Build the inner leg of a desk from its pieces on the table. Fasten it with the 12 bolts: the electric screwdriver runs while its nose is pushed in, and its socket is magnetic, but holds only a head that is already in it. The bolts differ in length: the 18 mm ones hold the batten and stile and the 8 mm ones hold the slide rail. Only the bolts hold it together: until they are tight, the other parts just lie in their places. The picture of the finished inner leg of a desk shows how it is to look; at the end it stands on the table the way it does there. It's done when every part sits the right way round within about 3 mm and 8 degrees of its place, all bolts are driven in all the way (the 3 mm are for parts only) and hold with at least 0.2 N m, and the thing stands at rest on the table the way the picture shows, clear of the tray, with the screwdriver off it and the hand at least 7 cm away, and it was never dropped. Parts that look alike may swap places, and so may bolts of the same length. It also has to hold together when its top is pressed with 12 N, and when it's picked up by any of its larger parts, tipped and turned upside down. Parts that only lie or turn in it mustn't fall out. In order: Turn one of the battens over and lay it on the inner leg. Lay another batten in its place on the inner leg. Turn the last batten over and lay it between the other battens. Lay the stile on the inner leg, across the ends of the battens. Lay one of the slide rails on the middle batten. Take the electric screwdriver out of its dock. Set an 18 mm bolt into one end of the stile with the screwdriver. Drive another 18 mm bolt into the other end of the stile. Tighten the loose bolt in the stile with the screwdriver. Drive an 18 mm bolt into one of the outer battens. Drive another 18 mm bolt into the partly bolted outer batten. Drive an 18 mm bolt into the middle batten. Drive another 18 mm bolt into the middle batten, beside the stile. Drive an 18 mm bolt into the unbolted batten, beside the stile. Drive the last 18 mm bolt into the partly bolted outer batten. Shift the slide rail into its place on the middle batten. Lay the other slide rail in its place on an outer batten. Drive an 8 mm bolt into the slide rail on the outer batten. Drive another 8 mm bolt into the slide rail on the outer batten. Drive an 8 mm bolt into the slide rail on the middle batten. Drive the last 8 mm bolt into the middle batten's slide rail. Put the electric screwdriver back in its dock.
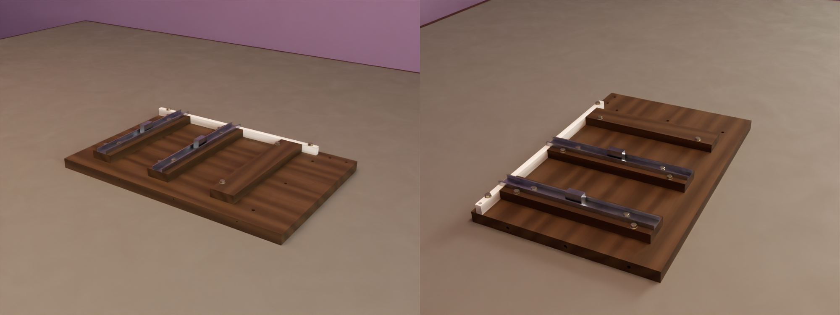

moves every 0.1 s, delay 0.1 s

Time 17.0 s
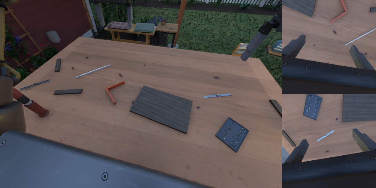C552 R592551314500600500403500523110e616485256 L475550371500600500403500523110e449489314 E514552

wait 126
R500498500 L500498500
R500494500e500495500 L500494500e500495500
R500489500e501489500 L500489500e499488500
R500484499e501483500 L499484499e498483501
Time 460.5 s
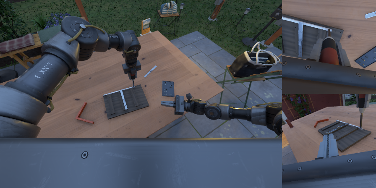C560 R532656318402509516516500599002e636601277 L486658368500600499594500535032e451558327 E500560

L500504500
L500505500
hold
hold
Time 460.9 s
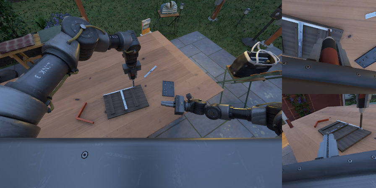C560 R532656318402509516516500599002e636601277 L486658368500600499593500536032e451558327 E500560

L500505501
hold
hold
L500505500
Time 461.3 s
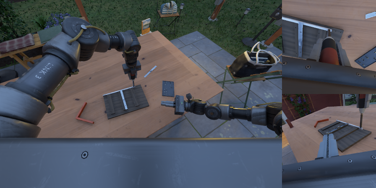C560 R532656318402509516516500599002e636601277 L486658369500600499594500535032e451559327 E500560

hold
hold
hold
hold
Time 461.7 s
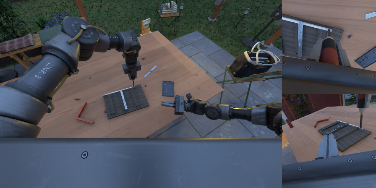C560 R532656318402509516516500599002e636601277 L486658368500600499594500535032e451558327 E500560

hold
hold
hold
hold
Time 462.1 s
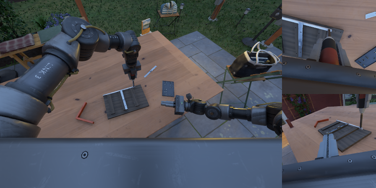C560 R532656318402509516516500599002e636601277 L486658368500600499594500535032e451559327 E500560

hold
hold
hold
hold
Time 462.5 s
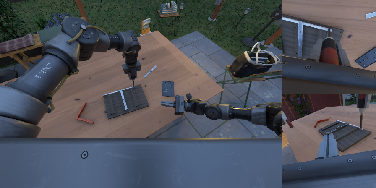C560 R532656318402509516516500599002e636601277 L486658368500600499594500535032e451559327 E500560

hold
hold
hold
hold
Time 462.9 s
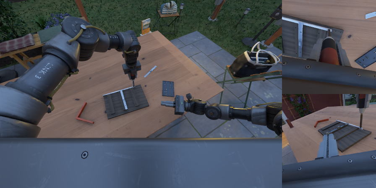C560 R532656318402509516516500599002e636601277 L486658368500600499594500535032e451559327 E500560

hold
hold
hold
hold
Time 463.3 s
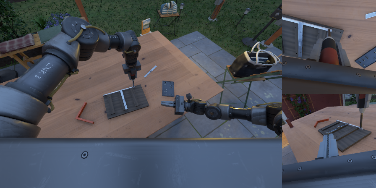C560 R532656318402509516516500599002e636601277 L486658368500600499594500535032e451558327 E500560

hold
hold
hold
hold
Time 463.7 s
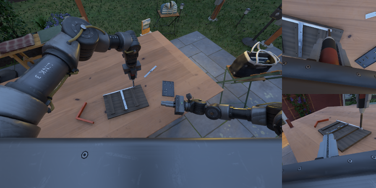C560 R532656318402509516516500599002e636601277 L486658368500600499594500535032e451558327 E500560

hold
hold
hold
hold
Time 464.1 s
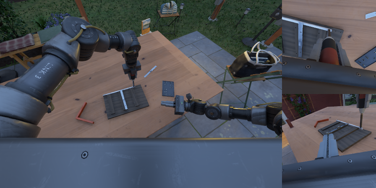C560 R532656318402509516516500599002e636601277 L486658368500600499594500535032e451558327 E500560

hold
hold
hold
hold
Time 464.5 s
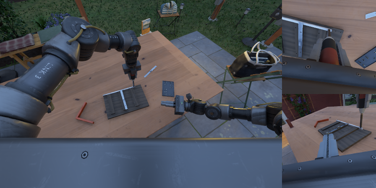C560 R532656318402509516516500599002e636601277 L486658368500600499594500535032e451558327 E500560

hold
hold
hold
hold
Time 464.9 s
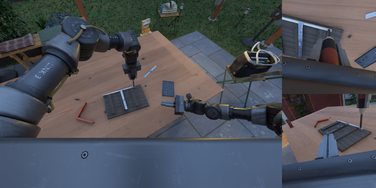C560 R532656318402509516516500599002e636601277 L486658368500600499594500535032e451558327 E500560

hold
hold
hold
hold
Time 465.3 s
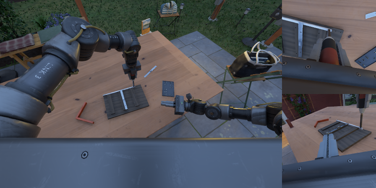C560 R532656318402509516516500599002e636601277 L486658368500600499594500535032e451558327 E500560

hold
hold
hold
hold
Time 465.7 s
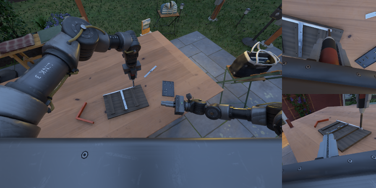C560 R532656318402509516516500599002e636601277 L486658368500600499594500535032e451558327 E500560

hold
hold
hold
hold
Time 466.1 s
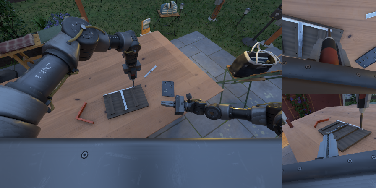C560 R532656318402509516516500599002e636601277 L486658368500600499594500535032e451558327 E500560

hold
hold
hold
hold
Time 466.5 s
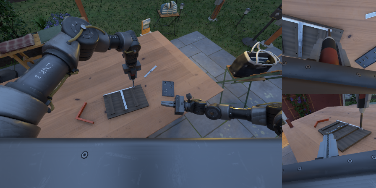C560 R532656318402509516516500599002e636601277 L486658368500600499594500535032e451558327 E500560

hold
hold
hold
hold
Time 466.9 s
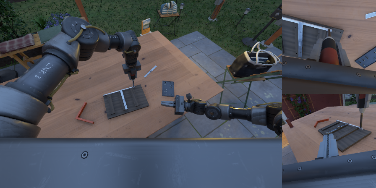C560 R532656318402509516516500599002e636601277 L486658368500600499594500535032e451558327 E500560

hold
hold
hold
hold
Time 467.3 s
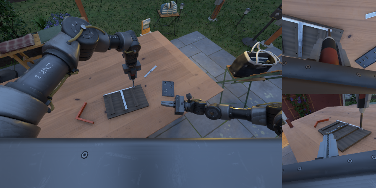C560 R532656318402509516516500599002e636601277 L486658368500600499594500535032e451558327 E500560

hold
hold
L493505498503501494500
L486503495505501487500
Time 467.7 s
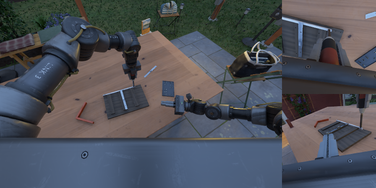C560 R532656318402509516516500599002e636601277 L486658368501600500594499535032e451559327 E500560

L481504494506500482500
L481505494506500481500
L482507494506500482500
L484507493506500484500
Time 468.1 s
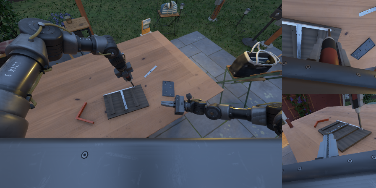C560 R533656317402509516516500599002e636601277 L480659365528596510590471533032e422559327 E500560

L490498495504500489500
L496487498
L501483500
L500484499
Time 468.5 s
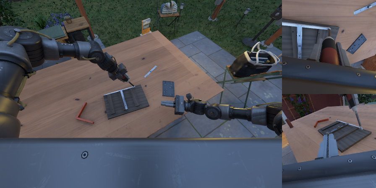C560 R532656317402509516516501599002e636601277 L476656364540591514585458531032e405562322 E500560

L490487495499500503500
L477486491498500506500
L465490487497500509500e489479496
Re499499503 L458496485496500511500
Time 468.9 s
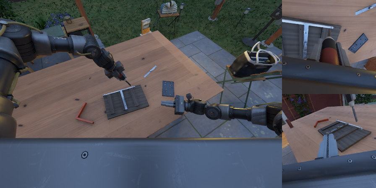C560 R532657317402509516516501599002e636602277 L469651361534593512588464532032e402556321 E500560

L455500484495500512500e490485496
Re502503501 L454502482495500513500
L456499483496500513500e492485496
L455501480495500513500
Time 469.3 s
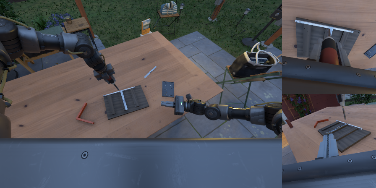C560 R532657317402509516516501599002e635601277 L449651354516598506592482534032e396549319 E500560

L459496484496500511500
L463499485496500510500
L476502491497500507500e494503497
L492507496
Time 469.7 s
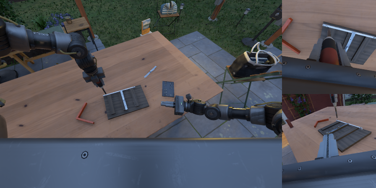C560 R532657317402509516516500599002e635601277 L433652347501600500594499535032e393546317 E500560

L500507499
hold
hold
hold
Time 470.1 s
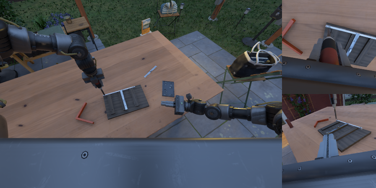C560 R532657317402509516516501599002e636601277 L432653346500600499594501535032e392548317 E500560

hold
hold
hold
hold
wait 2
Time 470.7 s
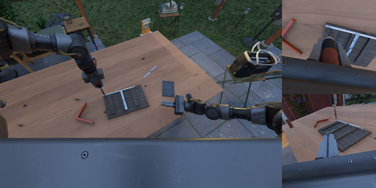C560 R532657317402509516516501599002e636601277 L432653347500600499594501535032e392548317 E500560

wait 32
L499501502
L498504504
L498506504
L500506503
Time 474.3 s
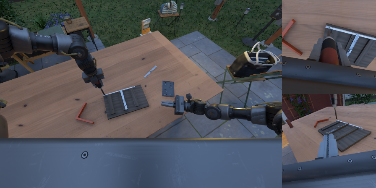C560 R532657317402509516516501599002e636601277 L432654347500600499594501535032e393549317 E500560

L500505502
L500504500
L500506500
L500508500
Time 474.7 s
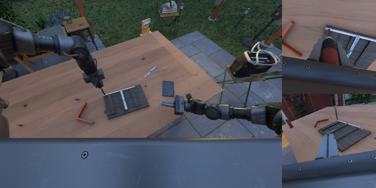C560 R532657317402509516516500599002e635601278 L431656349500600499594501535032e393550318 E500560

L500507500
L499506499
hold
L500504499
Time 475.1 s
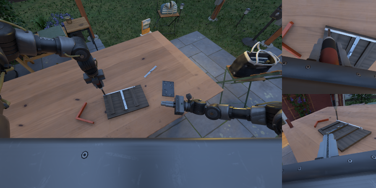C560 R532657317402509516516500599002e635601278 L431657349499600501594501535031e393551318 E500560

hold
hold
hold
hold
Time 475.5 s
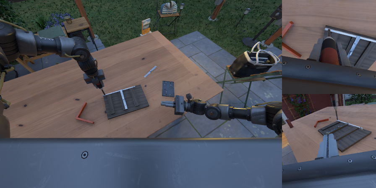C560 R532657317402509516516500599002e635601278 L432657349499600500594501535032e393551318 E500560

hold
hold
hold
L500504499
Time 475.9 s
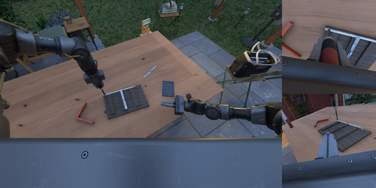C560 R532657317402509516516500599002e635601278 L432658349499600500594501535032e394551318 E500560

hold
hold
hold
hold
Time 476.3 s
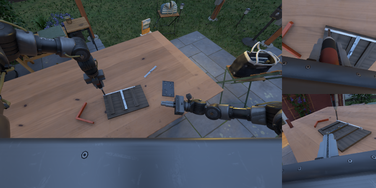C560 R532657317402509516516500599002e635601278 L432658349499600500594501535032e394552318 E500560

L500504499
hold
hold
L500504500
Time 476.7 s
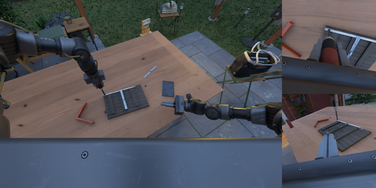C560 R532657317402509516516500599002e635601278 L432658349499600500594501535032e394552318 E500560

hold
L500504499
L500504499
hold
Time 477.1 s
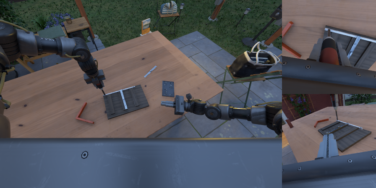C560 R532657317402509516516500599002e635601278 L432658349499600500594501535032e394552318 E500560

L500504500
hold
L500504499
L500505499
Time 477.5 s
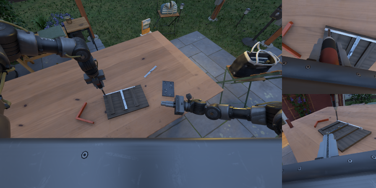C560 R532657317402509516516500599002e635601278 L432658349499600499594501535032e394552319 E500560

hold
L499504500
hold
hold
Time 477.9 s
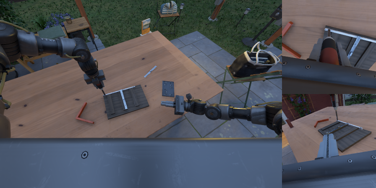C560 R532657317402509516516500599002e635601278 L432658349499600500594501535032e394552319 E500560

L500504499
hold
hold
hold
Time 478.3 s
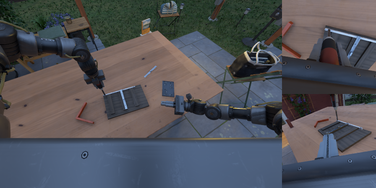C560 R532657317402509516516500599002e635601278 L432658349499600500594501535032e394552318 E500560

hold
hold
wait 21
L498504499501500498500
L492502497503500492500
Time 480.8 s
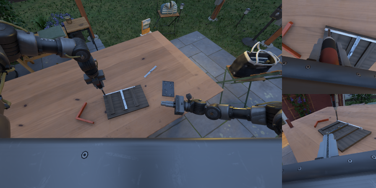C560 R532657317402509516516500599002e635601278 L432658349499600500594501535032e394552318 E500560

L486500495505500485500
L482502494507500482500
L482504494507501481500
L483506494506500482500
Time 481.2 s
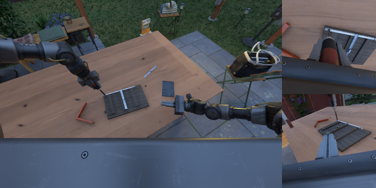C560 R532657317402509516516500599002e636601278 L427658347518598507592481534032e378554308 E500560

L485504494506500484500
L491495496504500491500
R499501500 L497484498
R495502501 L501480500
